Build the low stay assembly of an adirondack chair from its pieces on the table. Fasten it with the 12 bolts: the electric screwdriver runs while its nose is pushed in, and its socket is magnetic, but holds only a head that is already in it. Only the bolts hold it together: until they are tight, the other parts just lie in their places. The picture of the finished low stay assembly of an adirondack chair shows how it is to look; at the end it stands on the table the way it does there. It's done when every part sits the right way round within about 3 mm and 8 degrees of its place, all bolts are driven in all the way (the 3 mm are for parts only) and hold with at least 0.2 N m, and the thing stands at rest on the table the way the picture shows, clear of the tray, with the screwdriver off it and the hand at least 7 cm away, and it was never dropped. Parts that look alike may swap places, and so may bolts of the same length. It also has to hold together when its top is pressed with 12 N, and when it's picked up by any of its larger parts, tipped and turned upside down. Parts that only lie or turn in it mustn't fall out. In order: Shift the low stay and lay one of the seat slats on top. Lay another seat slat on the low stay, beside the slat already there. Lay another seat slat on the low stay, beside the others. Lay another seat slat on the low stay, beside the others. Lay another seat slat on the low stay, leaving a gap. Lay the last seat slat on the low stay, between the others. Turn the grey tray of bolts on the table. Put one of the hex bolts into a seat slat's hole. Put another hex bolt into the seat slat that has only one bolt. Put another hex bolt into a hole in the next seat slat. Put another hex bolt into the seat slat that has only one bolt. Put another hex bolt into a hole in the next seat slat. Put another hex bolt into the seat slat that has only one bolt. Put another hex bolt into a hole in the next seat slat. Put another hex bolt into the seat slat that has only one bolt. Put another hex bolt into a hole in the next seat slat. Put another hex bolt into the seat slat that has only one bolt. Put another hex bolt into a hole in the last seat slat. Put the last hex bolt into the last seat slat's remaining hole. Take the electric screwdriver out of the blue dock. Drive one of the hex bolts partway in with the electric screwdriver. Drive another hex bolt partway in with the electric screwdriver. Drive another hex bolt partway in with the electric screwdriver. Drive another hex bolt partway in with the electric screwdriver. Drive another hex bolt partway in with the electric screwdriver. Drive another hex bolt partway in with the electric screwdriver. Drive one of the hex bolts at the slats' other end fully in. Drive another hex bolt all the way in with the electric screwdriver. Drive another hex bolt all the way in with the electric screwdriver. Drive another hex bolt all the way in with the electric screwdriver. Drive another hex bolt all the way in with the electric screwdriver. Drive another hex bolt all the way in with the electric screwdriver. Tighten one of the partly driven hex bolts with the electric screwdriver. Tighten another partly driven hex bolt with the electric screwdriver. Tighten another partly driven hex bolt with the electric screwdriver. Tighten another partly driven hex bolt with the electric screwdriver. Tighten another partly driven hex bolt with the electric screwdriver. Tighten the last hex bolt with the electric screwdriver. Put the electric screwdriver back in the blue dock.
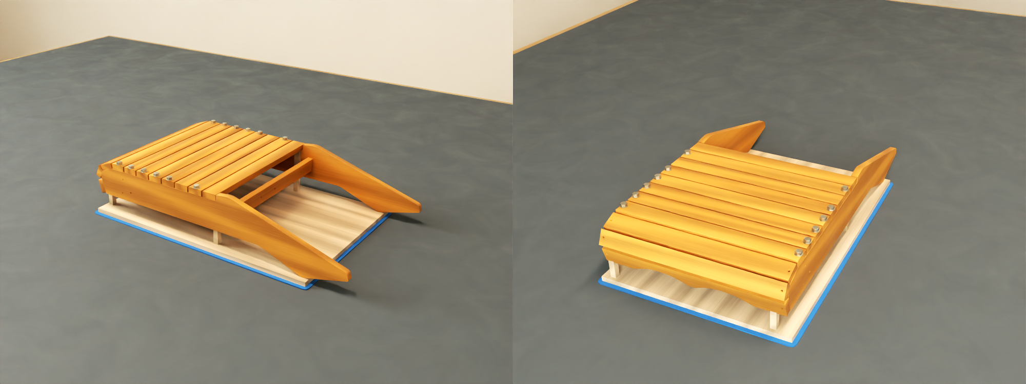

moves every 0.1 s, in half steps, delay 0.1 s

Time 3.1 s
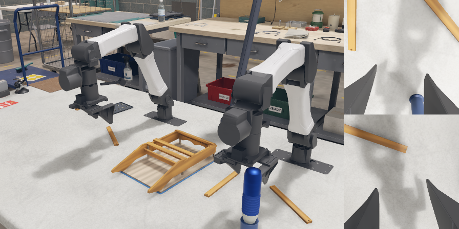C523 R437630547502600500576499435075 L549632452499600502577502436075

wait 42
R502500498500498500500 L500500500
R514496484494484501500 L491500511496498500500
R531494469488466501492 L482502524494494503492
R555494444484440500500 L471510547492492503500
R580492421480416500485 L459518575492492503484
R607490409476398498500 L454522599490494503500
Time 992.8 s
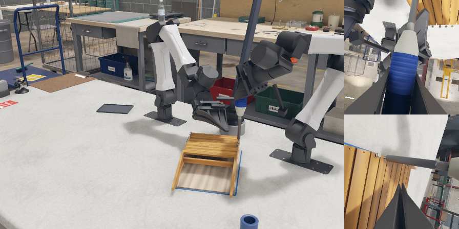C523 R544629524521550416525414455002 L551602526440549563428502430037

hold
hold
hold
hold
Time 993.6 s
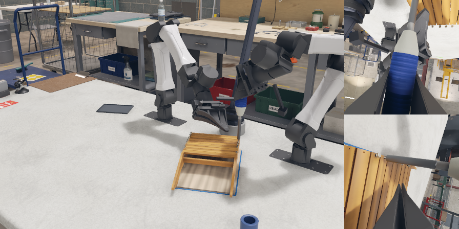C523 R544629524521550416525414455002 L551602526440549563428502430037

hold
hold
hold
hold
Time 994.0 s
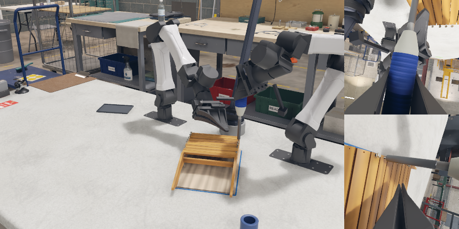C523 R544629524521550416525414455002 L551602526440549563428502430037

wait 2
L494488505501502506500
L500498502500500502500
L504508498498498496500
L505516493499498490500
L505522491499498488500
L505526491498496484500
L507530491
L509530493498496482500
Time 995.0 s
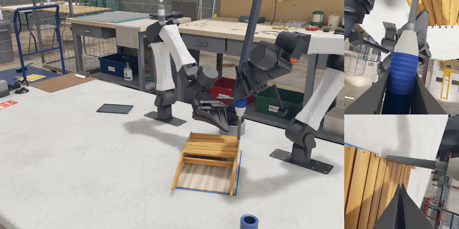C523 R544629524521550416525414455002 L550602525441550563429503430037

L509530491
hold
L511530491
hold
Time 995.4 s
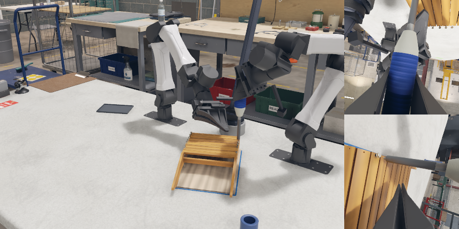C523 R544629524521550416525414455002 L550603525441550563429504430037

hold
hold
L511530491
hold
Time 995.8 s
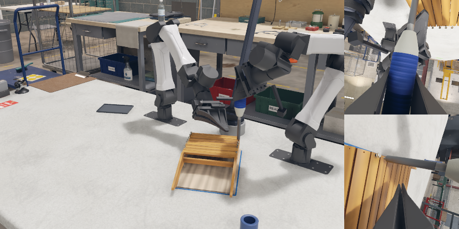C523 R544629524521550416525414455002 L550603525441550563429504430037

L511530491496496482500
hold
L511530493
L511530491
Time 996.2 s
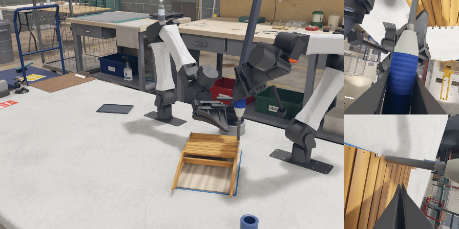C523 R544629524521550416525414455002 L550603525441550563428505430037

L511522493497496488500
L508504497498498498500
L506486503497500508500
L503478506499502512500
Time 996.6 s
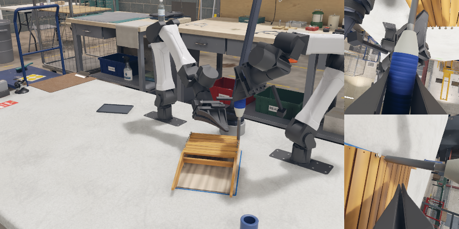C523 R544629524521550416525414455002 L550603525441550563429504430037

L499472508499504514500
L497474506499504514500
hold
hold
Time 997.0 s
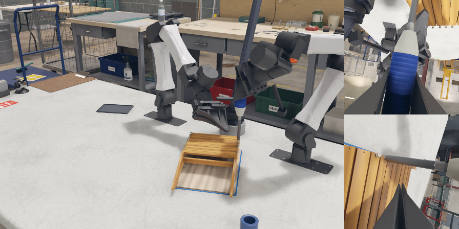C523 R544629524521550416525414455002 L550602525440550563428503430037

hold
hold
hold
hold
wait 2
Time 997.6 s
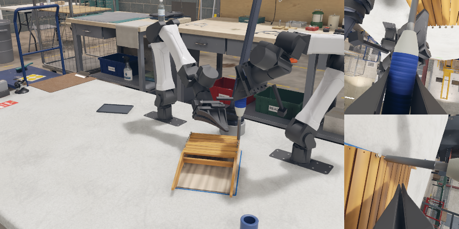C523 R544629524521550416525414455002 L550602525440550563428502430037

hold
hold
hold
hold
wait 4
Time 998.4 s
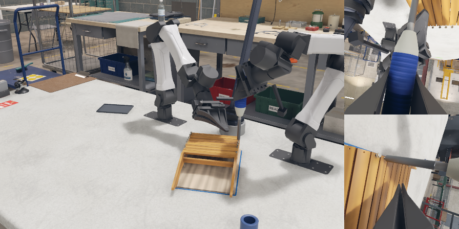C523 R544629524521550416525414455002 L550602525440550563428502430037

hold
hold
hold
hold
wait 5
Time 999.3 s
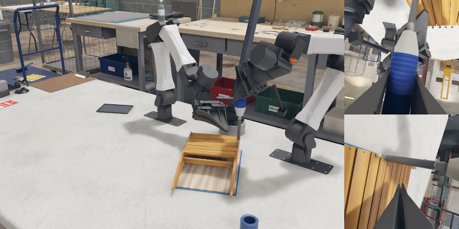C523 R544629524521550416525414455002 L550602525440550563428502430037

hold
hold
hold
hold
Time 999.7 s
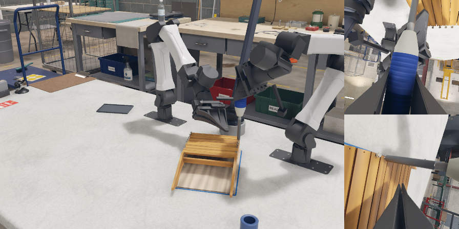C523 R544629524521550416525414455002 L550602525440550563428502430037

hold
hold
hold
hold
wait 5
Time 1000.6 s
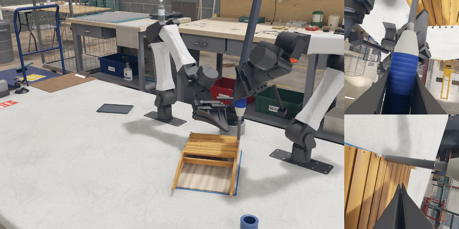C523 R544630524521550416525414455002 L550602525440550563428502430037

hold
hold
hold
hold
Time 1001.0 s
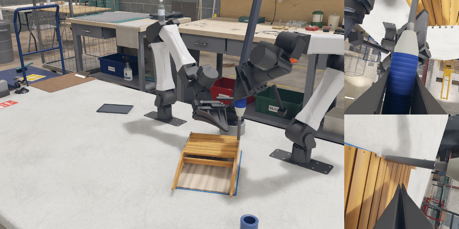C523 R544630524521550416525414455002 L550602525440550563428502430037

hold
hold
hold
hold
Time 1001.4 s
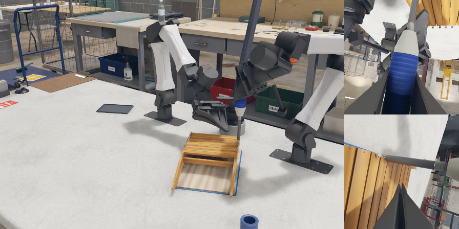C523 R544630524521550416525414455002 L550602525440550563428502430037

hold
hold
hold
hold
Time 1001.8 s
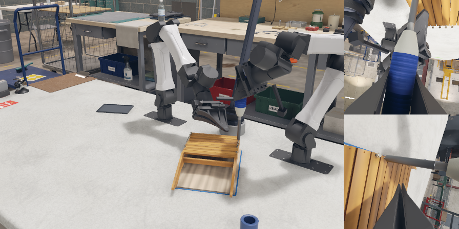C523 R544630524521550416525414455002 L550602525440550563428502430037

hold
hold
hold
hold
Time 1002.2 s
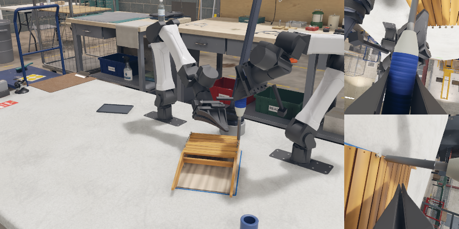C523 R544630524521550416525414455002 L550602525440550563428502430037

hold
L498486502499502508500
L502500498498500500500
L503512494497498494500
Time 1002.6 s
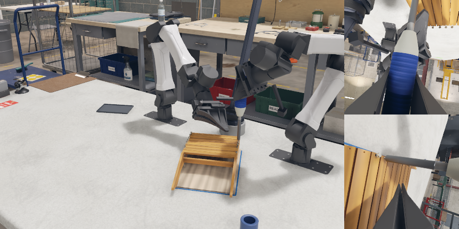C523 R544630524520550416525414455002 L550602525440550563428502430037

L503518494499498488500
L503524492499496486500
L503528492498496484500
L507528489498496484500
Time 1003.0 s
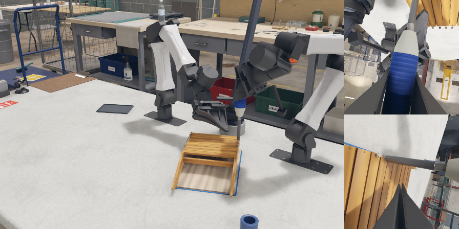C523 R544630524520550416525414455002 L550603525441550563428504430037

L507528489498496482500
L509528489
L511526491496496484500
hold
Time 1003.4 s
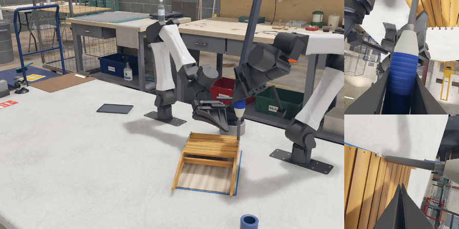C523 R544630524520550416525414455002 L550603525442551563429505430037

L511524493
L511526491
hold
L507510493497498492500
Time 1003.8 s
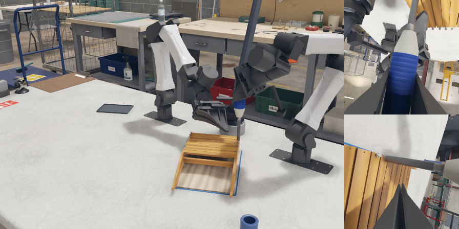C523 R544630524520550416525414455002 L550603525442551563428505430037

L504488500496500504500
L502476504497502512500
L499468506498502516500
L497468506
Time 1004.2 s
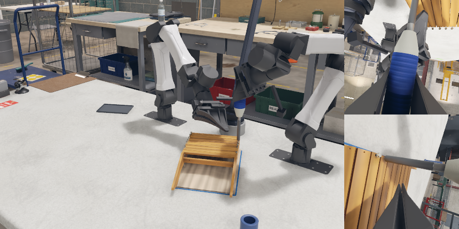C523 R544630524520550416525414455002 L550603525441550563428504430037

L494470505500502516500
hold
hold
hold
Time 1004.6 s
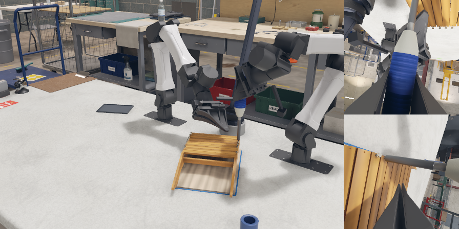C523 R544630524520550416525414455002 L550602525441550563428503430037

hold
hold
hold
hold
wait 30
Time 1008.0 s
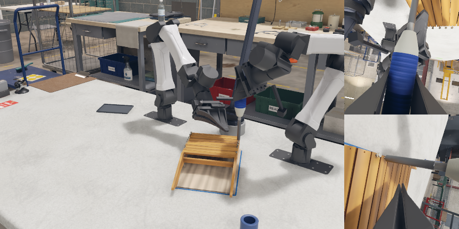C523 R544630524520550416525414455002 L550602525441550563428503430037

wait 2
L493464507498504520500
L491448509499506528500
L491436513497508534500
L487426515498510540500
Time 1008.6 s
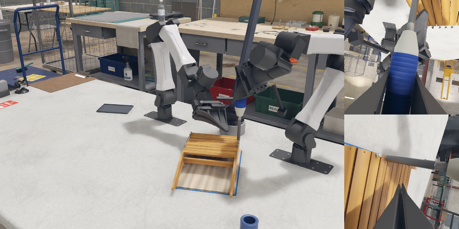C523 R544630524520550416525414455002 L550602525440549563428502430037

L486424518498512542500
L484426516498512540500
L487434513496510537500
L493444511495506531500
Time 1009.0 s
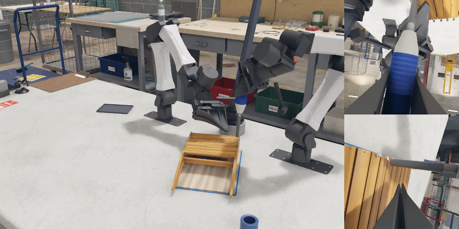C523 R544630524520550416525414455002 L551599526438546563428497431037

L499454508495504527500
L501458506494504523500
L501464506
hold
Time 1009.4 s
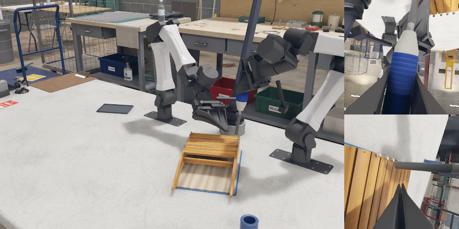C523 R544630524520550416525414455002 L552597527436545562428492431037

R497500508 L495460511496508521500
R495504513502504500500 L492444519495516531500
R496504519 L491436527494522537500
R497504526 L491432531494524539500
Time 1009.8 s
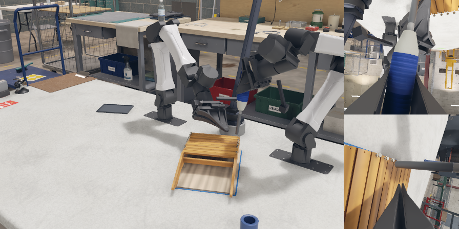C523 R544629524520550416525414455002 L553597527436545563427491432037

R497504532 L492432537494526539500
R495504533 L494434537496526537500
R495504527 L495448533499520528500
R494504523 L494468523502514518500
